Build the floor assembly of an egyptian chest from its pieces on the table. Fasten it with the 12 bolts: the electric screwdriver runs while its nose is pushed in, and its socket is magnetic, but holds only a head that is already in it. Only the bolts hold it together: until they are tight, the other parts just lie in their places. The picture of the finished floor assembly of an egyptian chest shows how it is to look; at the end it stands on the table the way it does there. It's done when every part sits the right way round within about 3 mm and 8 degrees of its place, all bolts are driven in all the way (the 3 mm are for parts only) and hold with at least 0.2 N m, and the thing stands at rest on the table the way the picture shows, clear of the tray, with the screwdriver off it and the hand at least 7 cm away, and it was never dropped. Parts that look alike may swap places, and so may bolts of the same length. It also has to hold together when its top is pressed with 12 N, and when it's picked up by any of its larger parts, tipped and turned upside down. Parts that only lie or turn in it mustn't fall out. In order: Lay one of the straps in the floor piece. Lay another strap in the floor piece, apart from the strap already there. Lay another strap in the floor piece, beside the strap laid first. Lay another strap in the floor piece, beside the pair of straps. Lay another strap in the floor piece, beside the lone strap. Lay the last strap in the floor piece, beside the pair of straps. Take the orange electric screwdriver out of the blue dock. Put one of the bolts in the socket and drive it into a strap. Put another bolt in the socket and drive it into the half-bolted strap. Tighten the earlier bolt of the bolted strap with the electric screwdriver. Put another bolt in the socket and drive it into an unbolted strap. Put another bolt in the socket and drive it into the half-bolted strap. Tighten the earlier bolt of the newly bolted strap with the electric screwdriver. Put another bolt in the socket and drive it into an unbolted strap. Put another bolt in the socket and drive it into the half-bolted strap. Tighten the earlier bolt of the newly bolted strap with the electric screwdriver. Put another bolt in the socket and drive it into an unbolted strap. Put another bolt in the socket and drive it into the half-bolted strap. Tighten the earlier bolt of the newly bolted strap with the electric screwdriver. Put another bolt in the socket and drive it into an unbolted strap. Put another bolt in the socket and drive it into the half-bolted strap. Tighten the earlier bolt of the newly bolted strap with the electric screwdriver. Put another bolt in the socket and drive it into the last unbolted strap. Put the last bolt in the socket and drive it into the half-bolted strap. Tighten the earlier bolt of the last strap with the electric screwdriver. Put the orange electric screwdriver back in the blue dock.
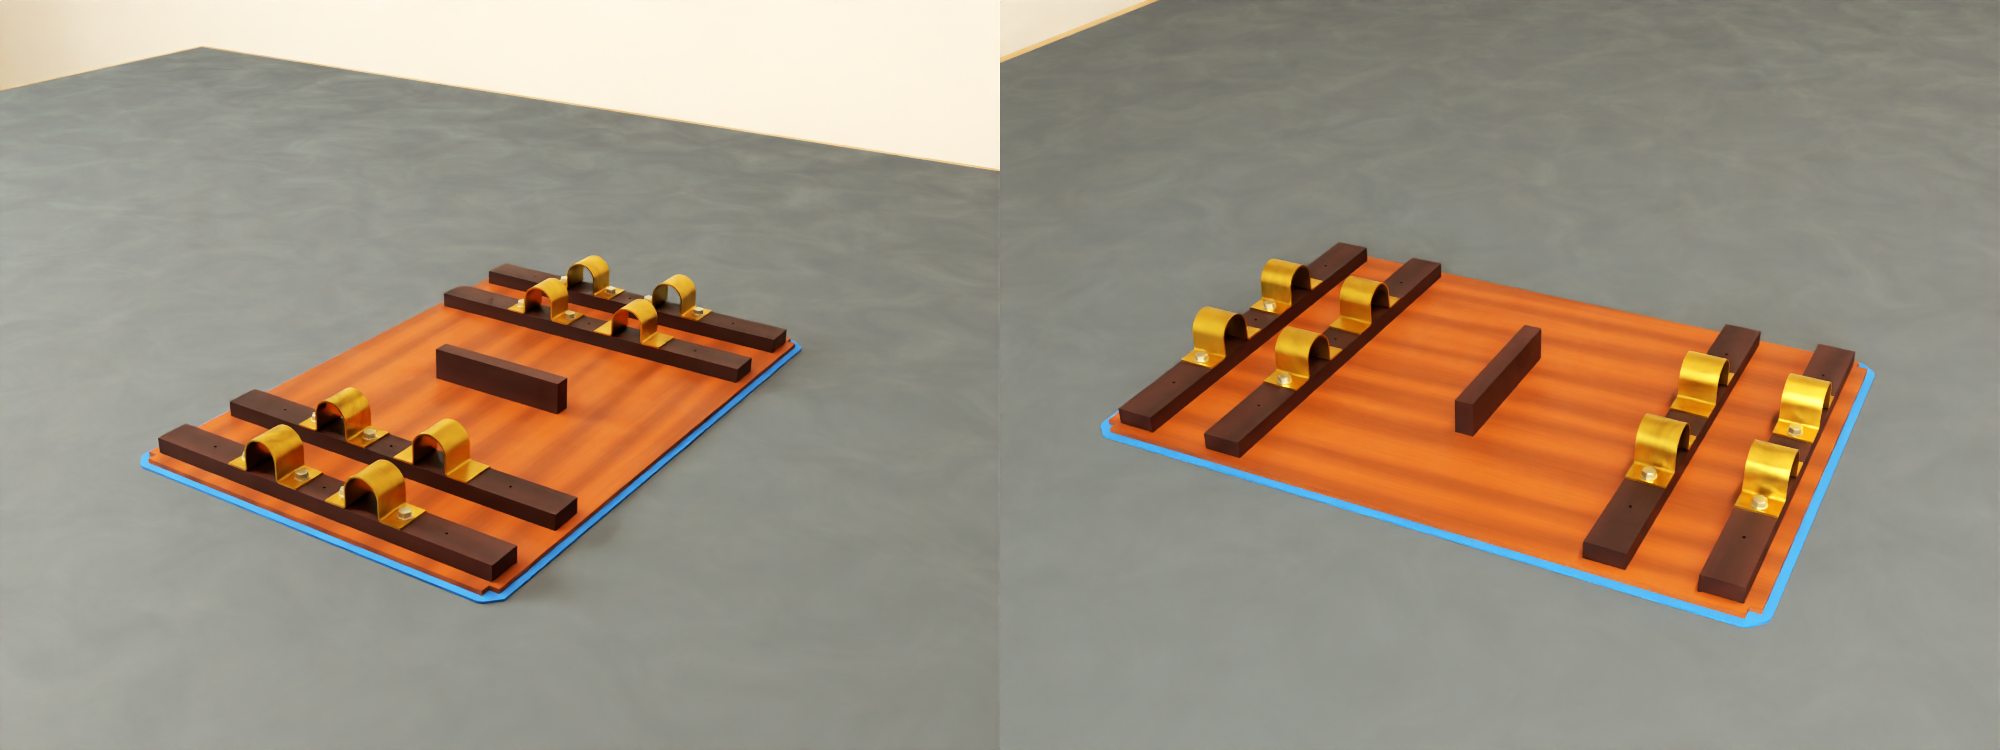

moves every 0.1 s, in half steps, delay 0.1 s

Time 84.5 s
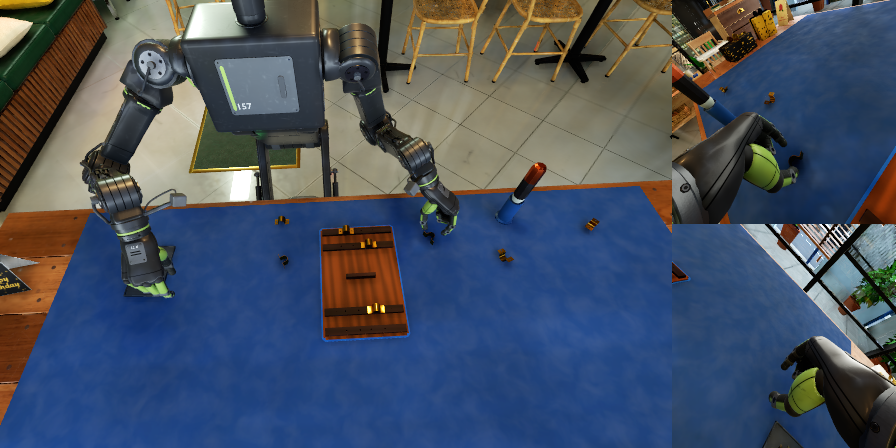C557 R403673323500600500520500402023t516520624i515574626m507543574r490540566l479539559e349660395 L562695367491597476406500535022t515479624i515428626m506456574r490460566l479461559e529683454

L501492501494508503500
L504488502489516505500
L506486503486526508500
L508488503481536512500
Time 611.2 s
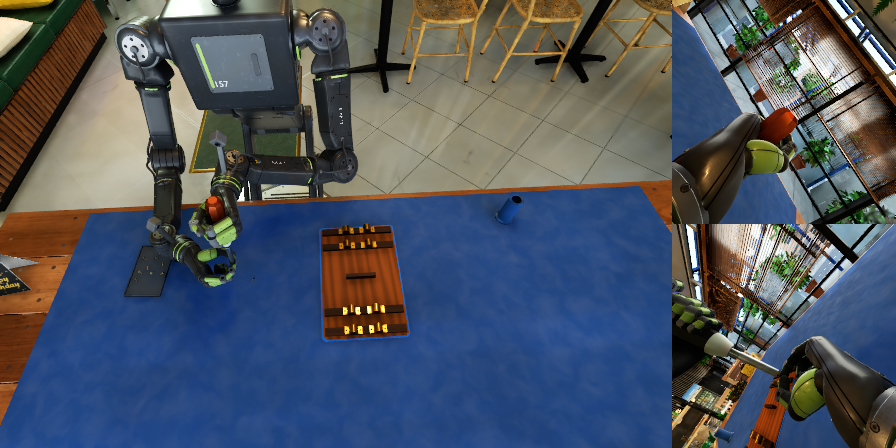C557 R439676335599494511511500401000t518540605i520550608m506545563r490542557l478542552e370684427 L431629325442485420419504558000t535436602i520463568m505464568r491468564l478470562e498673407

L503484503
L503484503l500489484
L501486501i501490489
hold
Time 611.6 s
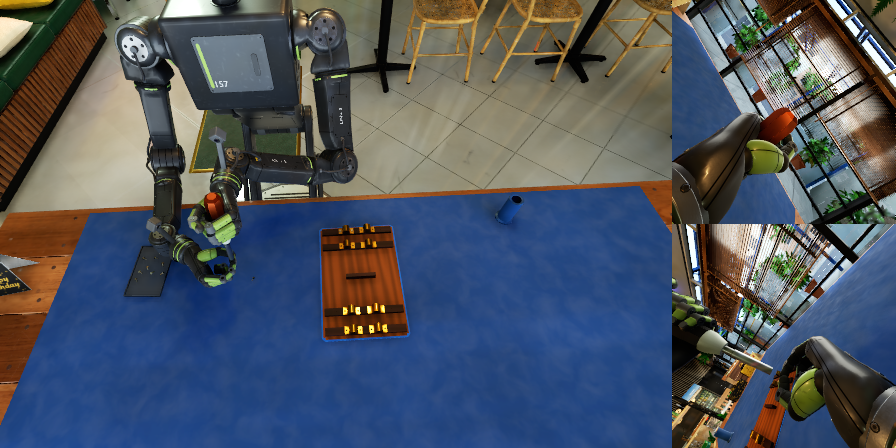C557 R439676335599494511511500401000t518540605i520550608m506545563r490542557l478542552e370684427 L431627325442485420419504558000t535436602i520463568m505464568r491468564l478470562e497672407

hold
hold
Lr499488489
hold
hold
hold
Lm500490489
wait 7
Lm500490490
Ll499490484
hold
hold
hold
hold
Lr498489488
hold
Li501490490
hold
hold
hold
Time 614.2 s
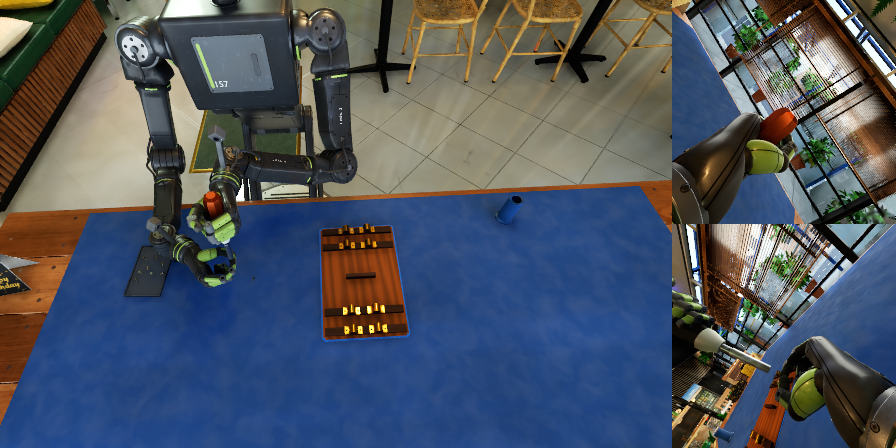C557 R439676335599494511511500401000t518540605i520550608m506545563r490542557l478542552e370684427 L431626325442485420419504558000t535436602i520463569m506464568r491468564l478470562e497672406

hold
hold
hold
hold
Li501490489
Ll500489484
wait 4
Lr499488488
hold
L503498503
L504500502
L504504502e509498497
L504504502501500501500
L504502502
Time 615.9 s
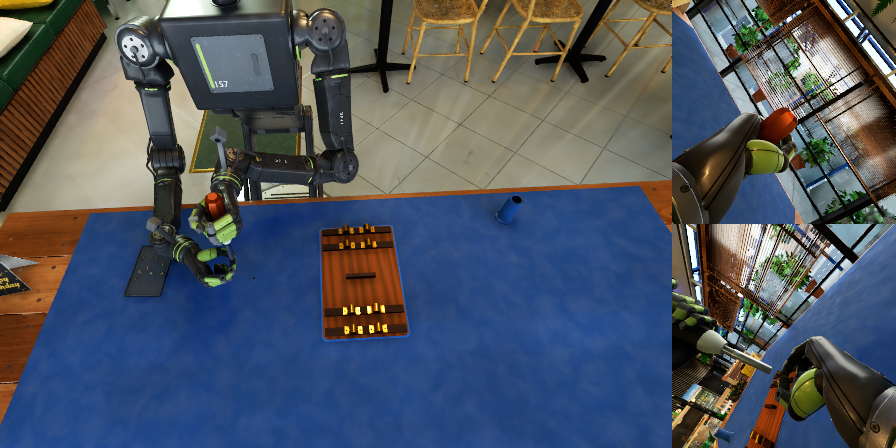C557 R439676335599494511511500401000t518540605i520550608m506545563r490542557l478542552e370684427 L432627325442485420419503558000t535436602i520463569m506464568r491468564l478470562e498672406

L503502500m499490490
L501502501
hold
L500500503
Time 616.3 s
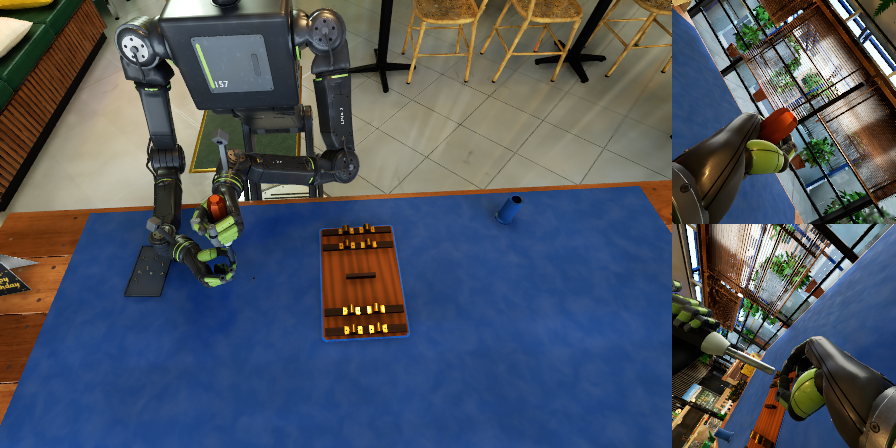C557 R439675335599494511511500401000t518540605i520550608m506545563r490542557l478542552e370684427 L432628324442484420419503558000t535436602i520463569m505464569r491468564l478470562e498673407

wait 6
Lm500490489r499488489
hold
hold
hold
hold
Li502490489l499490484
hold
hold
L501498501
hold
L501500501i501490489m500490490
L500500503501502499500
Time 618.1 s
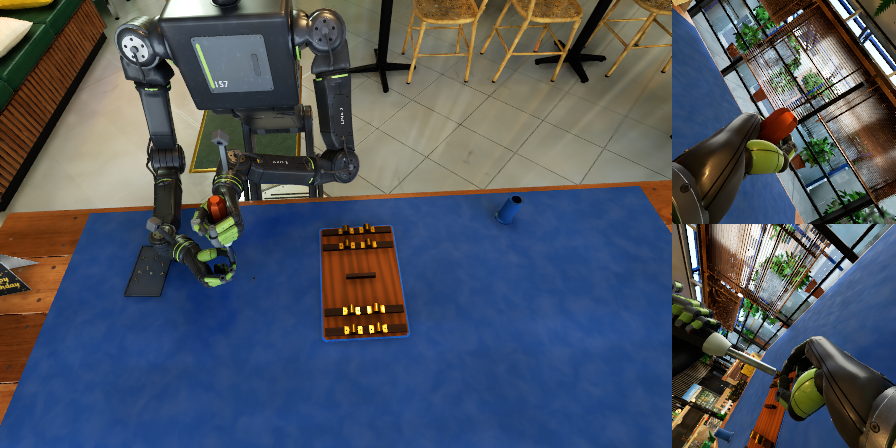C557 R439676335599494511511500401000t518540605i520550608m506545563r490542557l478542552e370684427 L432629324442484420419503558000t535436602i520463569m505464568r491468564l478470562e498673407

L500498503501504499500
L500498503500506500500r498489488
L500496503500506500500
L500496506501506499500
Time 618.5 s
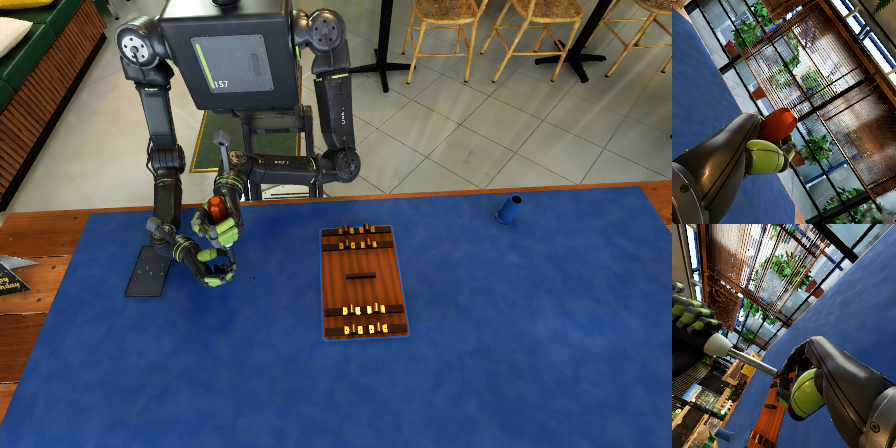C557 R439675335599494511511500401000t518540605i520550608m506545563r490542557l478542552e370684427 L432629324440484422421503561000t535436602i520463569m505464568r491468564l478470562e500673407

L500496506500504497500
L500498506499504499500l500489484
L501498504500502500500
L501496501503496500500
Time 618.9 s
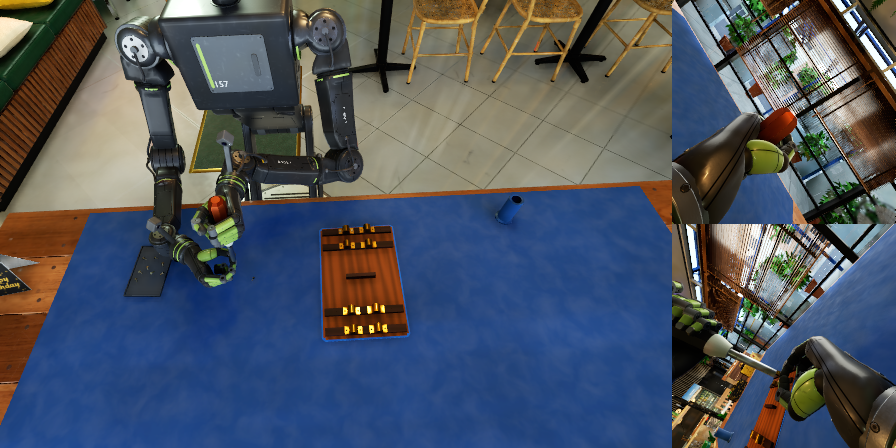C557 R439675335599494511511500401000t518540605i520550608m506545563r490542557l478542552e370684427 L431629325437484424423504563000t535436602i520463569m506464568r491468564l478470562e502673408

L500496500503494500500
L499498499501494499500
L501498499501492499500
L503496500501492499500
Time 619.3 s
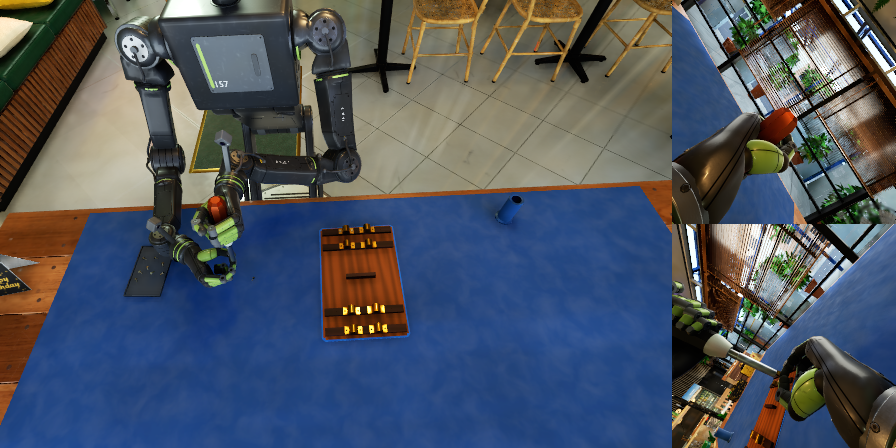C557 R439675335599494511511500401000t518540605i520550608m506545563r490542557l478542552e370684427 L432629325440485422420503561000t535436602i520463569m506464568r491468564l478470562e500673407

L504496499503492500500r499488488
L504498499501492501500
L506498500500494500500
L504496502501496499500
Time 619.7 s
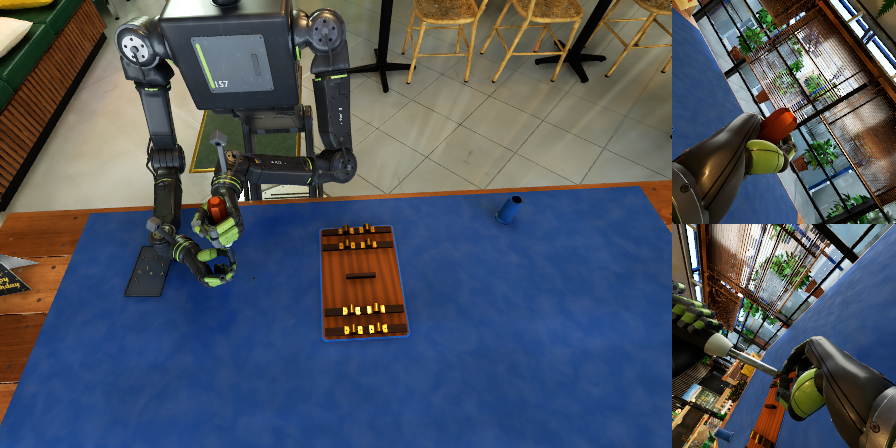C557 R439675335599494511511500401000t518540605i520550608m506545563r490542557l478542552e370684427 L432630324445485418417502556000t535436602i520463569m506464568r491468564l478470562e497673407

L503496503e500496494
hold
L498496504500502500500
L497496506500506500500
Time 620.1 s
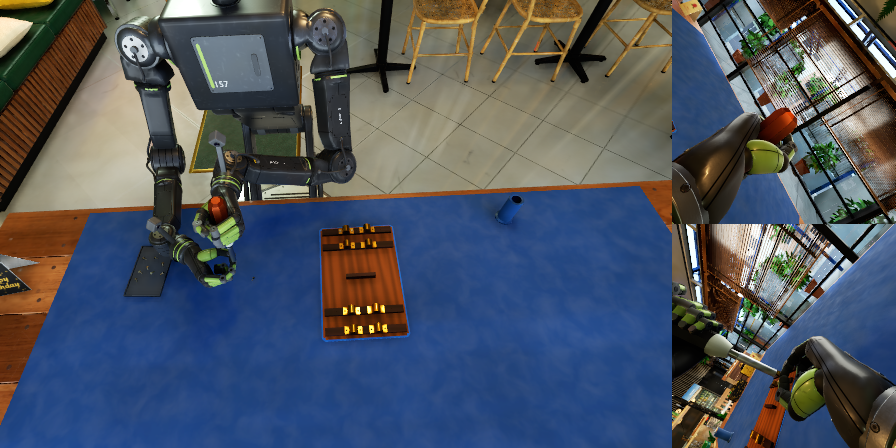C557 R439676335599494511511500401000t518540605i520550608m506545563r490542557l478542552e370684427 L433630324446485417416502554000t535436602i520463569m506464568r491468564l478470562e496673407

L497498506500508500500
L498498504501508499500
L497498503500510497500
L498496504499514499500
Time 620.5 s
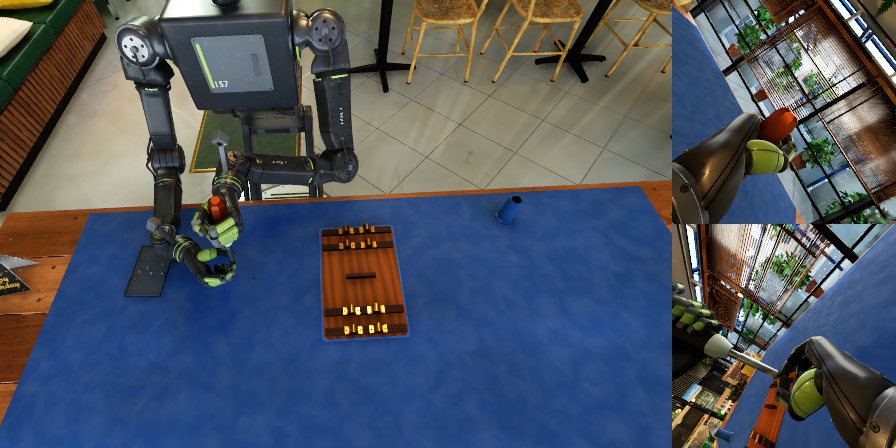C557 R439675335599494511511500401000t518540605i520550608m506545563r490542557l478542552e370684427 L432630325442485420419502558000t535436602i520463569m506464568r491468564l478470562e498673407

L497496506499514499500
L500498506
L503498503501498499500
L504498499503486500500i501490489e482500498
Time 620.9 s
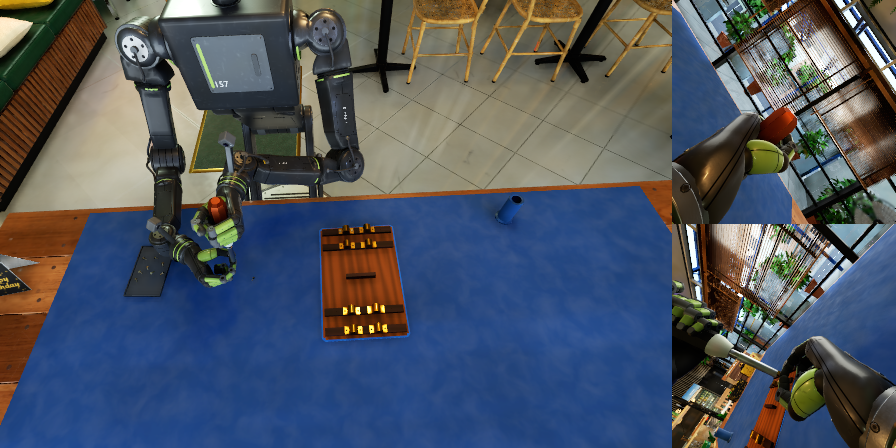C557 R439676335599494511511500401000t518540605i520550608m506545563r490542557l478542552e370684427 L431630325436484425424504564000t535436602i520463569m506464568r491468564l478470562e502673408

L507498496503478500500
L507498496503478500500
L504498499503484500500
L500496503503496500500
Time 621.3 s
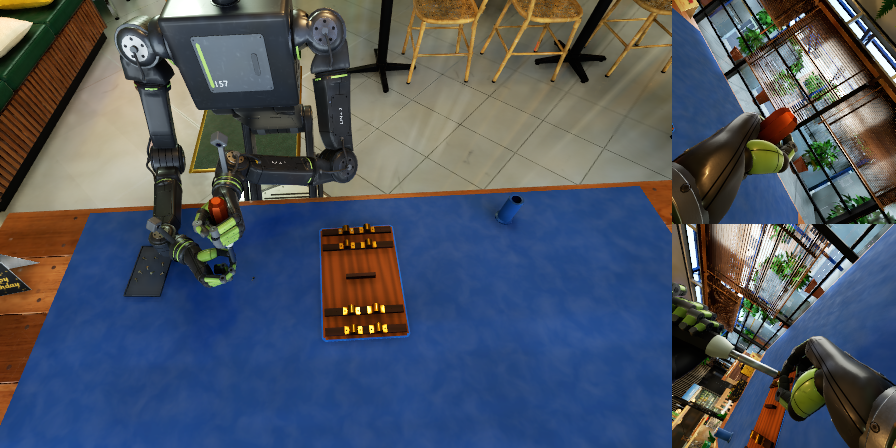C557 R439676335599494511511500401000t518540605i520550608m506545563r490542557l478542552e370684427 L433630324447485416415502553000t535436602i520463569m506464568r491468564l478470562e495673408

L498496504500508500500
L498494504499512499500
L498492504499510499500
L498490504500506500500
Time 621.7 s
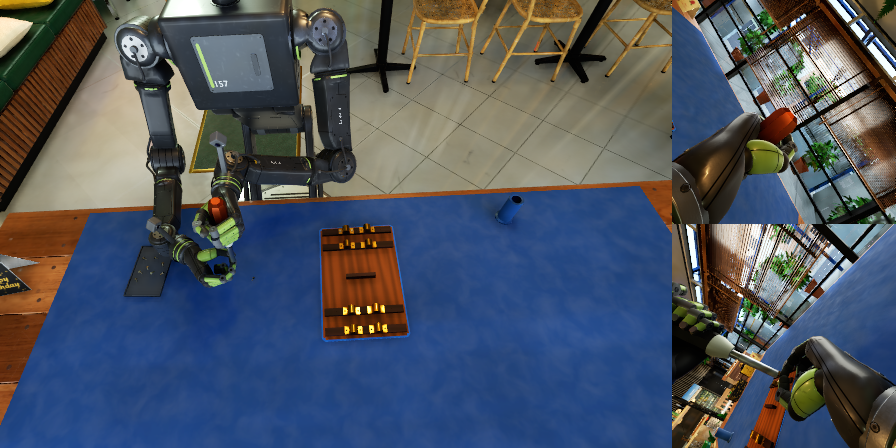C557 R439676335599494511511500401000t518540605i520550608m506545563r490542557l478542552e370684427 L432630324444485419418503557000t535436602i520463569m506464568r491468564l478470562e498673408

L503488503e509494492
L503484503
L503484503l499490484
L503486503
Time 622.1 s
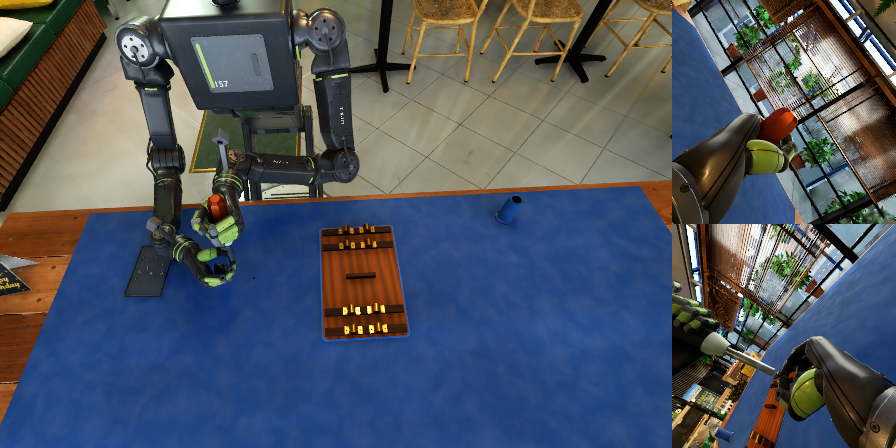C557 R439676335599494511511500401000t518540605i520550608m506545563r490542557l478542552e370684427 L432628325442485420419503558000t535436602i520463569m506464568r491468564l478470562e498672407

L503488503
hold
hold
hold
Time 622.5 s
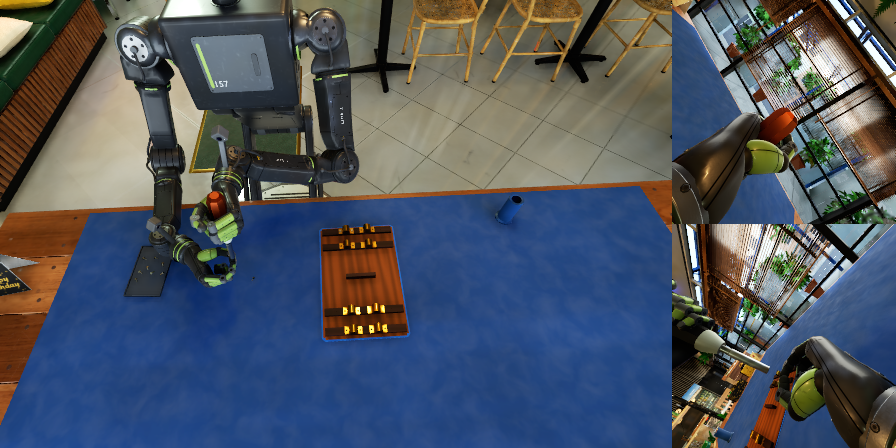C557 R439675335599494511511500401000t518540605i520550608m506545563r490542557l478542552e370684427 L433626325442485420419503558000t535436602i520463569m506464568r491468564l478470562e498672406

Lm500490489
hold
hold
hold
hold
Ll500489484
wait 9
Lm499490490
hold
hold
hold
hold
Li501491488
Lm500490490
hold
hold
Lr498488489
Li501490489
hold
hold
hold
hold
hold
Lr499488488
hold
hold
hold
hold
L500498503
L498498504
L497500503501502499500
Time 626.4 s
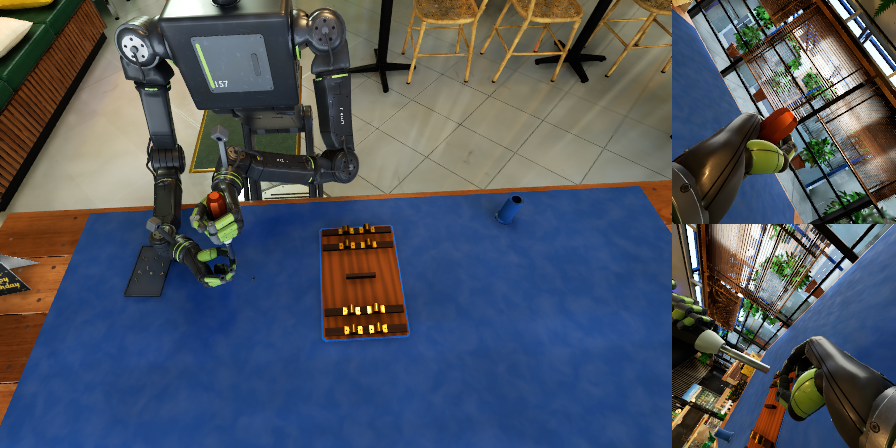C557 R439676335599494511511500401000t518540605i520550608m506545563r490542557l478542552e370684427 L432626325442485420419503558000t535436602i520463568m505464568r491468564l478470562e498672406

L494502503
L494504503
L496504504l499490484
L497502503m500490490
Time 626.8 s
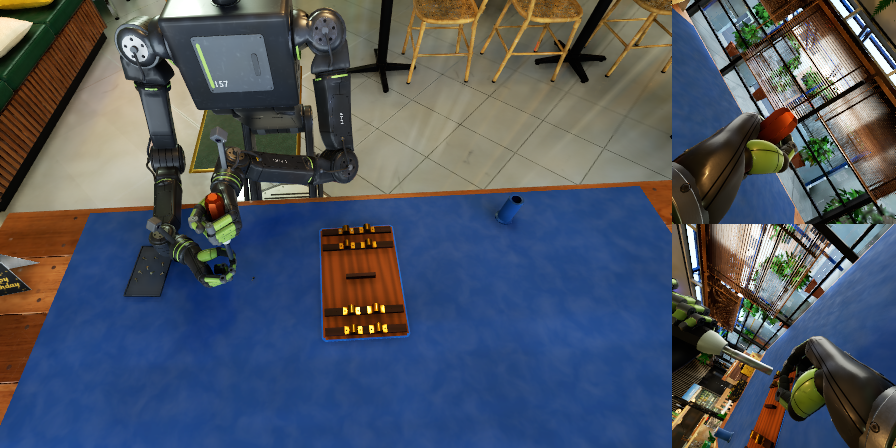C557 R439676335599494511511500401000t518540605i520550608m506545563r490542557l478542552e370684427 L431628325442485420419503559000t535436602i520463568m505464568r491468564l478470562e498673407

hold
L500500503
L500500503
hold
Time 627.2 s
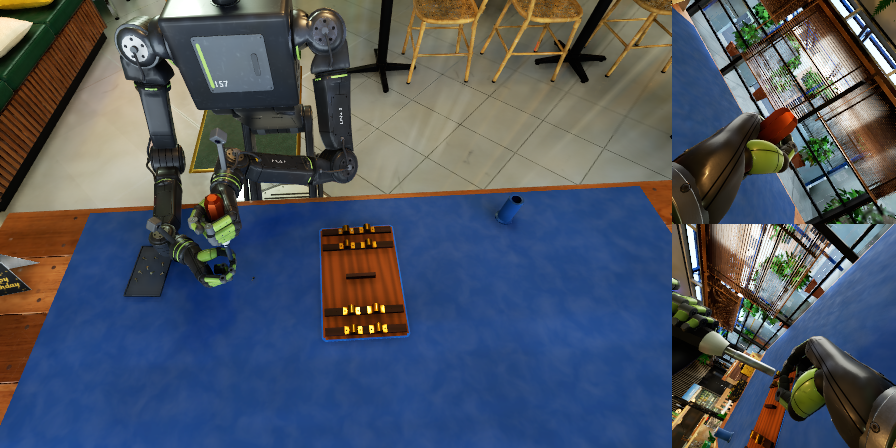C557 R439676335599494511511500401000t518540605i520550608m506545563r490542557l478542552e370684427 L431628325442485420419503559000t535436602i520463568m505464568r491468564l478470562e497673407

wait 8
Ll500489484
hold
hold
hold
Li502490490
L500498503
hold
L501500501
L501500501
L501500501500502500500
